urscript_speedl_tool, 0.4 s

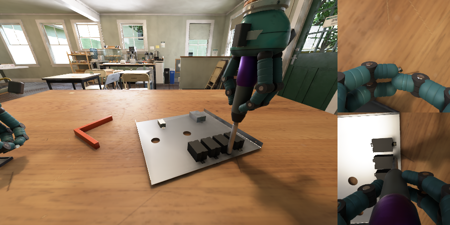R 152 82 243, 1 100 2, 35 1 -94, 20, tips 0 -19 145, 12 18 146, -12 18 147. L -338 182 207, 36 93 -6, 53 -26 -80, 0, tips 0 6 128, 12 -4 130, -12 -4 130. Base. Head 0 24. Camera 232, 0 41 91, 100 0 0

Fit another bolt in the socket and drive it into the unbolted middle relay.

speedl(in_tool([0.004, 0.007, 0.001, 0.00, 0.00, 0.00]), a=5) # right
rq_move(246) # right
set_thumb([0.000, 0.000, 0.000]) # right
set_index([0.000, 0.000, 0.000]) # right
set_middle([0.000, 0.000, 0.000]) # right
speedl(in_tool([0.087, 0.028, 0.014, -0.22, 0.30, -0.22]), a=5) # left
rq_move(255) # left
set_thumb([0.000, 0.000, 0.000]) # left
set_index([0.000, 0.000, 0.000]) # left
set_middle([0.000, 0.000, 0.000]) # left
set_base([0.000, 0.000, 0.000])
set_head([0.00, 0.00])
